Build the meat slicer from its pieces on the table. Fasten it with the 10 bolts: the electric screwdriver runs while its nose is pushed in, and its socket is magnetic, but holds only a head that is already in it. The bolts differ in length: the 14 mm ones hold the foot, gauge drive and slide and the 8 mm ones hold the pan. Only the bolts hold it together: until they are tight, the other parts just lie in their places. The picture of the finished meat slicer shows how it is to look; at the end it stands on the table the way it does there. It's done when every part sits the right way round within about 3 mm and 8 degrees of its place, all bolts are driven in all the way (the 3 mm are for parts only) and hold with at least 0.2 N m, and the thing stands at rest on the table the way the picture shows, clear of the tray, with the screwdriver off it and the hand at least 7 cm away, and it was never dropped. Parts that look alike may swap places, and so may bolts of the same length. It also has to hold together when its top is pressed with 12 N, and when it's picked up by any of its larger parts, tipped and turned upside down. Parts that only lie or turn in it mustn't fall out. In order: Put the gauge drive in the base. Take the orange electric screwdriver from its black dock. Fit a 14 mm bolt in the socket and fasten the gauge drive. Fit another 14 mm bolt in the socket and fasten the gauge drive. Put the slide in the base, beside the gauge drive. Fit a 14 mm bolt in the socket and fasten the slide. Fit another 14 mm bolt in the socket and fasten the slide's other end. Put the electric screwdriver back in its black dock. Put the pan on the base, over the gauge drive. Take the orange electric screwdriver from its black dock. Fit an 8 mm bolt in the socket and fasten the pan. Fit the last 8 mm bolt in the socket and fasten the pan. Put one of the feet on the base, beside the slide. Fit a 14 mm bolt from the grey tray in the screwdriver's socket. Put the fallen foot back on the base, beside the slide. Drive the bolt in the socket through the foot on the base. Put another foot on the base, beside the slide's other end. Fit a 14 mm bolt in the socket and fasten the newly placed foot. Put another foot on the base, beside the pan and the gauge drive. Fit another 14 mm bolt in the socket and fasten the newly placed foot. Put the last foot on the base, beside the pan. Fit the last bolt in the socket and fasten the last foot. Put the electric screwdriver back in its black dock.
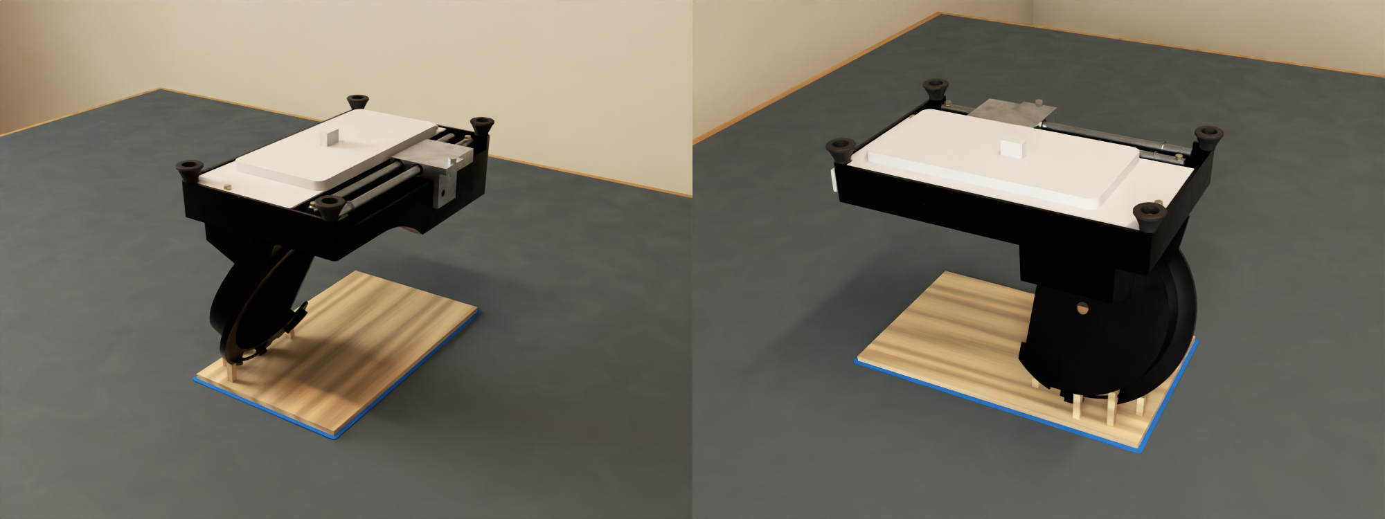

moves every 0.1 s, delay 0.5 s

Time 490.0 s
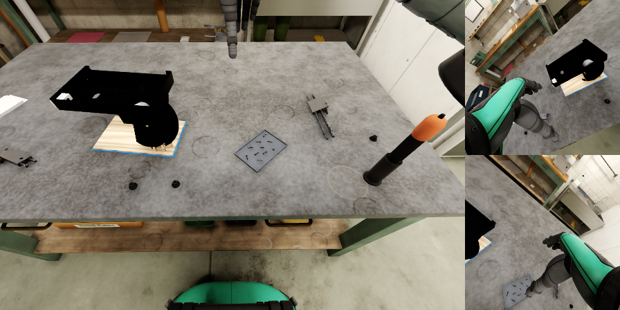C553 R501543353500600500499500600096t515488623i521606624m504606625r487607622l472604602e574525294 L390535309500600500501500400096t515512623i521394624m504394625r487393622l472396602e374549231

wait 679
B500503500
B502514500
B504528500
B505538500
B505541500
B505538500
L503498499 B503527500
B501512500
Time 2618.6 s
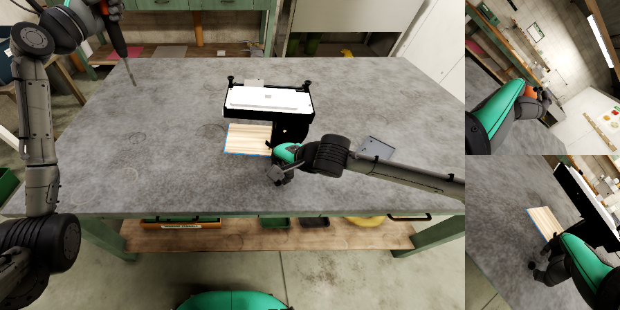C551 R535617327502600500466500594020t515522624i515572626m506543574r490540566l478540560e615556260 L448523380588491546547511412000t536437603i520464570m505465569r491468563l478468559e422585270

hold
hold
hold
Ll500493491
Lr500488490
hold
Lm501491491
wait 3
Lm500491491
hold
hold
Lm499491491
Li501491486
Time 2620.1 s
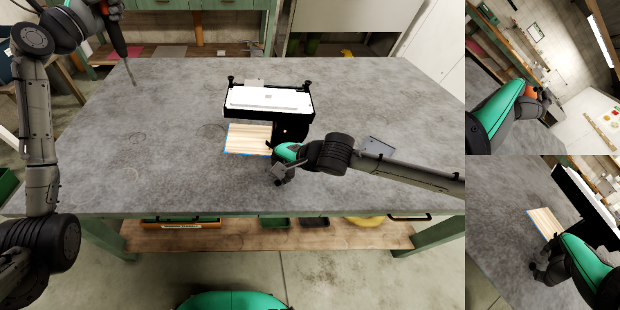C551 R535617327500600500466500594020t515522624i515572626m506543574r490540566l478540560e615556259 L448523380588491546547511412000t536437603i520464570m505465569r491468564l478468559e422585270

hold
hold
hold
hold
hold
hold
Ll501492491
hold
hold
hold
hold
hold
Lm500491491
hold
hold
Ll500493491
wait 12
Lm501491491
hold
hold
hold
Lm500491491l501492491
hold
hold
hold
Lm499491491
hold
Li502491486
hold
hold
hold
Ll500493491
hold
hold
hold
hold
Rt500496501i500505501m500500504 Lm500491491
Rt500486502i502513501m499505522
Rt500475501i505525501m498527543
Rt500472498i505527498m499552544
Rt500480497i506518497m500555526
Ri504508498m502537507
Rm502516499
hold
hold
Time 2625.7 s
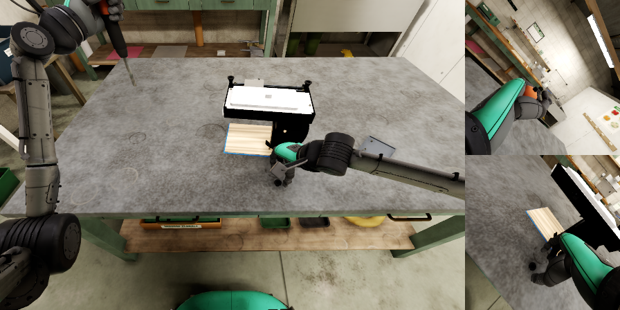C551 R535617327500600500466500594045t515508626i517587628m505549600r490540566l478540560e615556259 L448523380588491546547511412000t536437603i520464570m505465569r491468564l478468559e422585270

Rm500501500
hold
hold
hold
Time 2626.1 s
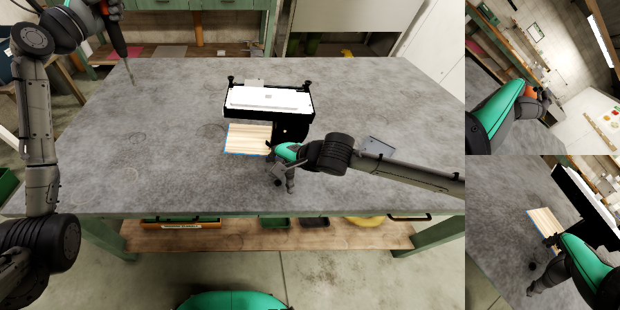C551 R535617327500600500466500594096t515489623i523605625m506604626r490540566l478539560e615556259 L448523380588491546547511412000t536437603i520464570m505465569r491468564l478468559e422585270

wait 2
Li501490486l501492491
hold
Rt500504501i500499500m500499500
Rt500505501
Rt500510503i500497501m500496501r500500499l501500499
R501500499500501500500t500517503i500496501m500492501r500500497l501500498 Lm501491491
R501500499500502500500t501524503i500492502m500488501l501500497
R502500499500502500500t501521501i500492502m500490501r500500497
R502500500500502500500t501520498i500490501m500490500r500500497l500500498
R502501500500503500500t500510498i500494500m500495499r500500497l500500498
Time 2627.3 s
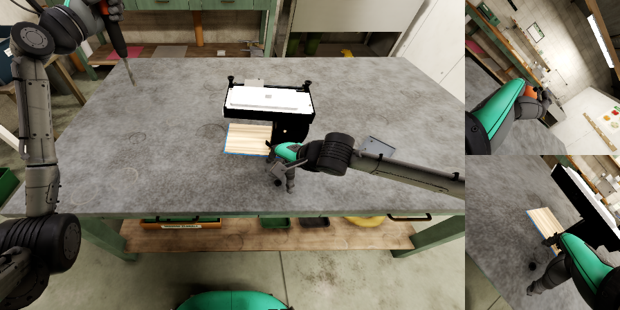C551 R535617327500600500466500594096t515491624i523601626m507606625r490540566l478539560e615556259 L448523380588491546547511412000t536437603i520464570m505465569r491468563l478468559e422585270

R501501500500503500500t501513496i500490498m500489498r500500497l500500498 Lm500491491
R501500500501503500500t501516494i500482496m500482497r500500497l500501498
Rt501519492i499482495m500482496l500501498 Ll500493491
R500499500500501500500t501518493i499482496m499482497r500501497l500501498 Lm499491491
